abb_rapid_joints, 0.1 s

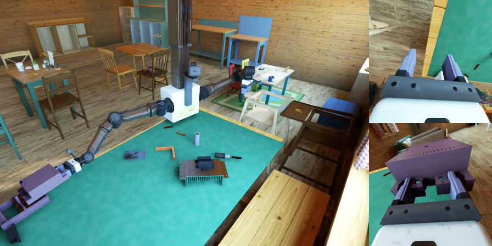R joints 67 101 -104 50 -19 -30 -32, 171 -1048 81, 21 -98 -1, -97 -21 -10, 71. L joints 135 64 -100 105 118 -115 56, 401 370 299, 0 0 -100, 17 -98 0, 60. Torso joints 93. Base. Camera 1372 -1090 1024, -65 54 -53, 64 77 0
T_ROB_R: MoveAbsJ [67.5,101.2,-104.1,50.0,-18.7,-30.1,-32.5], vmax, fine, tool0;
T_ROB_R: g_MoveTo 71.2;
T_ROB_L: MoveAbsJ [135.3,64.0,-99.8,105.0,118.4,-114.6,55.6], vmax, fine, tool0;
T_ROB_L: g_MoveTo 60.1;
Set_torso [93.4];
Set_base [0.0,0.0,0.0];

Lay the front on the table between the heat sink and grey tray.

T_ROB_R: MoveAbsJ [67.8,98.5,-102.0,48.7,-11.0,-33.9,-35.8], vmax, fine, tool0;
T_ROB_R: g_MoveTo 61.2;
T_ROB_L: MoveAbsJ [135.3,64.1,-99.9,105.1,118.4,-114.5,55.6], vmax, fine, tool0;
